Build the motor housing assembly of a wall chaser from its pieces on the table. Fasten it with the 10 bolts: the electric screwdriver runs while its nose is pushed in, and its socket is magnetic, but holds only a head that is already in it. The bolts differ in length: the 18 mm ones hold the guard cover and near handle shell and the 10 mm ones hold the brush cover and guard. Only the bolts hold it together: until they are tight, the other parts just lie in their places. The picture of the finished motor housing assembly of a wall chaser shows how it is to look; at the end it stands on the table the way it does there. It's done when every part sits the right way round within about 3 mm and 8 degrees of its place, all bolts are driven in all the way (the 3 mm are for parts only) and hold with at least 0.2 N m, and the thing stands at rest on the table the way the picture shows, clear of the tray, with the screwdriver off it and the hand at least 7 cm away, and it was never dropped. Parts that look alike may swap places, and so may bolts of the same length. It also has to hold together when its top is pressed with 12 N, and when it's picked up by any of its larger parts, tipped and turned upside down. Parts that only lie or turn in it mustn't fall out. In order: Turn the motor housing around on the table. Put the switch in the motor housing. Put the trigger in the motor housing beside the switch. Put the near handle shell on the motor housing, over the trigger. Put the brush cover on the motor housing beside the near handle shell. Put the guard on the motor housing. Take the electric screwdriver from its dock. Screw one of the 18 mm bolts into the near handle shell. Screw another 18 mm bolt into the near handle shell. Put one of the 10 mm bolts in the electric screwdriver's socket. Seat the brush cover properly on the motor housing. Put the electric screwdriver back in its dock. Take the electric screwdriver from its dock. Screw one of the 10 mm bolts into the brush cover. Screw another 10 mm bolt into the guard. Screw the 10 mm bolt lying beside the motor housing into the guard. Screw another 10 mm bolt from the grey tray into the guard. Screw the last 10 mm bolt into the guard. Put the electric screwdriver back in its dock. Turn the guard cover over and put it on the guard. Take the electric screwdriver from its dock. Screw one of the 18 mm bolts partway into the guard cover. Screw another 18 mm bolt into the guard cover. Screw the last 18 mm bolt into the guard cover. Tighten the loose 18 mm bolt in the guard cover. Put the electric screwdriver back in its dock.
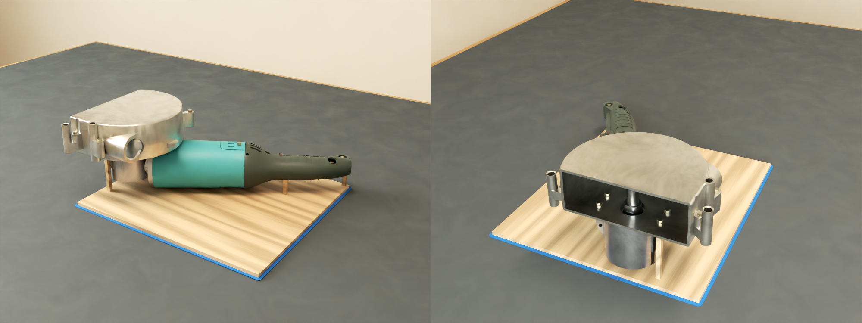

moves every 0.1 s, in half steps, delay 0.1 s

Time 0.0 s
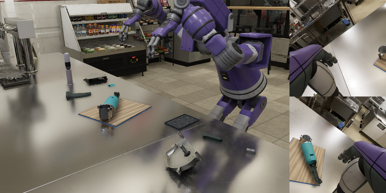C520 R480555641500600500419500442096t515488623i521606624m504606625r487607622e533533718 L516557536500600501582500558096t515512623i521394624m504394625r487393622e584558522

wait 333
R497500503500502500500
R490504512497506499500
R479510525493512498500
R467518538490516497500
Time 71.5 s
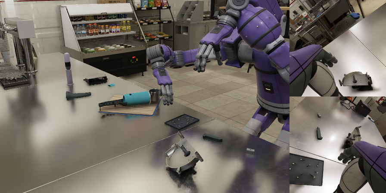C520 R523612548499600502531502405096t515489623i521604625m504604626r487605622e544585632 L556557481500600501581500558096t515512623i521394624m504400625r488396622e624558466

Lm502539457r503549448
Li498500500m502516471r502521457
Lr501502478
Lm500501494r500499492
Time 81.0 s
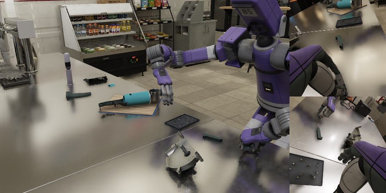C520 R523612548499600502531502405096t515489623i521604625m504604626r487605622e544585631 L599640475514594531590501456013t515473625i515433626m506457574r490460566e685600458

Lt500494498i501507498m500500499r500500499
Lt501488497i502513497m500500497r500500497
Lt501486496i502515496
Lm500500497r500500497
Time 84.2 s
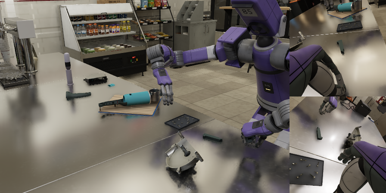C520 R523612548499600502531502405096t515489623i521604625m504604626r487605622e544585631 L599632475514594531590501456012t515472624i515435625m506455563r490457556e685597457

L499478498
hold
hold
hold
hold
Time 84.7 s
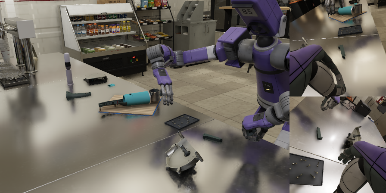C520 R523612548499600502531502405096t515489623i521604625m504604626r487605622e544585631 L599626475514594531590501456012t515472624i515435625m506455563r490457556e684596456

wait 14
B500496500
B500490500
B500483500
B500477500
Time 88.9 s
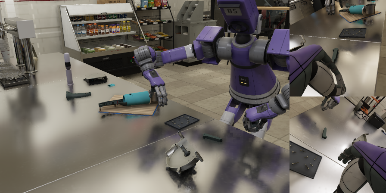C520 R513612545498600502554502416096t515489623i521604625m504604626r487605622e513585630 L606626493506594534598501480012t515472624i515435625m506455563r490457556e693596497

hold
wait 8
Ri499501500m500490500r500496500
Ri497501500m500468492r500476498
Rt500499500i495501500m501449471r501444479
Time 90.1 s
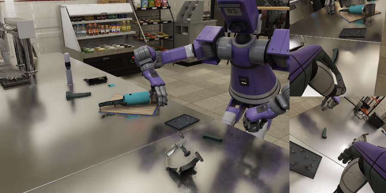C520 R513612544498600502554502416096t515489623i520604624m504602626r487604622e513585630 L606626493506594534598501480012t515472624i515435625m506455563r490457556e693596497

Rm502454457r503443454
Rm502476464r503467450
Ri499502499r502492468
Rm500498493r500500489
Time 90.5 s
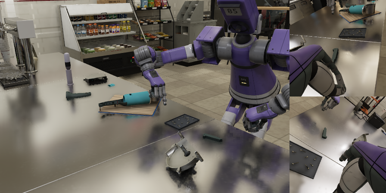C520 R513612544498600502554502416071t515488623i516604624m506545584r490540578e513585630 L606626493506594534598501480012t515472624i515435625m506455563r490457556e693596497

Rm500499495r500500497
hold
Rr500500499
hold
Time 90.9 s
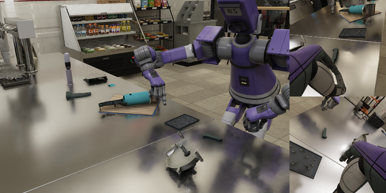C520 R513612544498600502554502416070t515488623i515603625m506543575r490540567e513585630 L606626493506594534598501480012t515472624i515435625m506455563r490457556e693596497

Lt500486496
hold
hold
Lt501486496
hold
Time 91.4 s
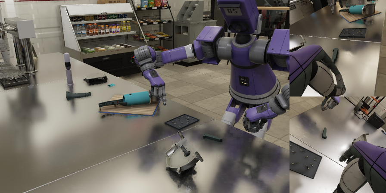C520 R513612544498600502554502416070t515488623i515603625m506543575r490540566e513585630 L606626493506594534598501480012t514471624i515435625m506455563r490457556e693596497

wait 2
Lt502486497
R499500498503504497500t501504501i500496501 L498500501
R496500495507514489500t501509501i500490501 L491498503500496500500t502486496
R491502493512524481500t500513501i500489500 L482496504500492500500
R487504488520536473500t500512498i500493498 L473496508501488502500
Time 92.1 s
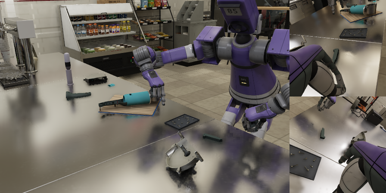C520 R512612544507600507545503411055t516498624i515592626m506543575r490540566e513585628 L604626494505594534599501483012t515472624i515435625m506455563r490457556e692596496

R486504484524542468500t500511493i500492490 L464494511501484502500
R486504486526546465500t500511486i500489483 L450492516501478502500
R484504487527548464500t501510485i501490485 L439490520501472502500
R484504487527546464500t501511489i501490492 L434490522501470502500
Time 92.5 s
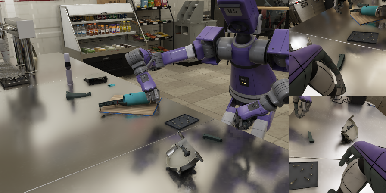C520 R511613541533593518519512402035t516512614i515580612m506543575r490540566e512586623 L595624497500594535600502496012t515472624i515435625m506455563r490457556e689598496

R486504486528546466500t501512495i501490498 L431488521501468504500
R486508486528548466500t501510498i501494499 L429488522501468504500
R487508488528548466500t500502500i501495500 L429488522501468502500
R485508488530546466500t500499500 L429486522501468502500
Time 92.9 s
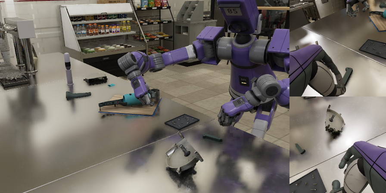C520 R509613538563576519490532406017t517525606i517570608m506543575r490540566e513586617 L579622501490593535598503520012t515472624i515435625m506455563r490457556e680601495

R488508490530544466500t500499500 L429488522501468504500
R486508490533546467500t500503500e501494485 L427492521501468504500
R486508492533546467500t500501499i500498499 L427492521501468502500
R486506492533546467500t500505498i501494497m500500498r500500498 L427490522501468502500
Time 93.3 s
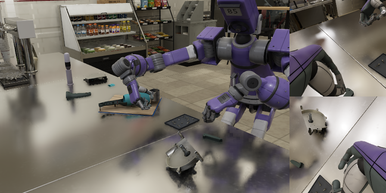C520 R506614535586550507470561427015t517525606i518567608m506543575r490540566e513585611 L561620506480593532589504545012t515472624i515435625m506455563r490457556e662605495

R488506491534546466500t500508497i501491496m500500497r500500497 L428490520499468503500
R491506493534544466500t500501501i499502501m500501500r500500501 L428490520499468503500
R491508493534544466500m500500502r500500502 L427492522501468504500
R491508493534544466500 L427492522501468504500e420498525
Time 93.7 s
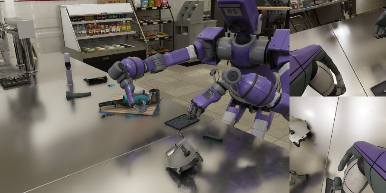C520 R505614533595529488469582453009t517529606i518564607m506544573r490540565e514585609 L547618510473592527578505563012t515472624i515435625m506455563r490457556e649607497

R493506492536542465500 L429492522501468502500t502486496
R492506490537542467500 L427490522501468502500
R498506488534538471500 L430494524501468502500
R515506482527530475500 L434494522499470503500
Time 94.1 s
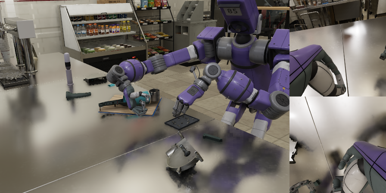C520 R503615530592512463482597486013t517527607i517567608m506543575r490540566e515586607 L531616514466591521561504579012t515472624i515435625m506455563r490457556e631606503

R527504480517518483500 L443494519499476503500
R527502481508508493500 L455494517501480502500
R520504486 L469498514501486502500
R511502494
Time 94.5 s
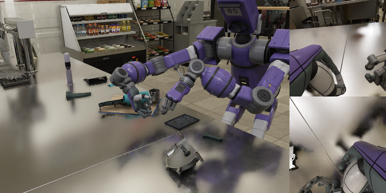C520 R508616526588507454491600499013t517527607i517567608m506543575r490540566e515588608 L518615518461591515545505589012t515472624i515435625m506455563r490457556e615604513

L496500501
hold
hold
hold
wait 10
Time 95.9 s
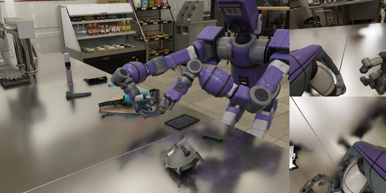C520 R508616526588507454491600498013t517527607i517567608m506543575r490540566e515589608 L518615518461591514545505589012t515472624i515435625m506455563r490457556e614604513

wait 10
Lt501486496
hold
hold
R507500495
R521502488502502499500e499500509
R534504483
R542504480
R538504482503500501500
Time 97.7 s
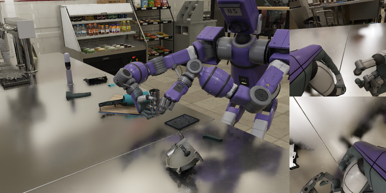C520 R513616523588508453491600499013t517527607i517567608m506543575r490540566e515589609 L518615518461591514545505589012t515472624i515435625m506455563r490457556e614604513

R525502487
R514500491500500500500
R507502495
R504502499
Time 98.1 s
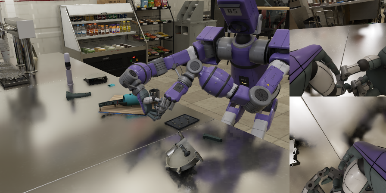C520 R519617520588508453491600500013t517527607i517567608m506543575r490540566e515591609 L518615518461591514545505589012t515472624i515435625m506455563r490457556e614604513

R502502499
hold
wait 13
Rt501505500i501495500
hold
